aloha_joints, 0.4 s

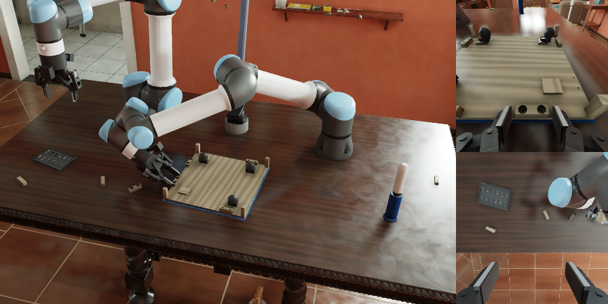R joints -20 -4 91 87 90 -20, 538 -454 367, 0 0 -100, 0 100 0, 85. L joints 55 66 37 54 122 -24, 442 -141 34, 7 84 -54, 100 -8 0, 56. Camera 1724 401 1075, -80 -20 -56, -25 97 1
[0.966, 1.161, 0.653, 0.938, 2.132, -0.419, 0.65, -0.354, -0.074, 1.592, 1.518, 1.571, -0.354, 1.00]

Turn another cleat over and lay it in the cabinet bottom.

[0.952, 1.109, 0.649, 0.886, 2.090, -0.399, 0.65, -0.355, -0.074, 1.592, 1.517, 1.569, -0.355, 1.00]
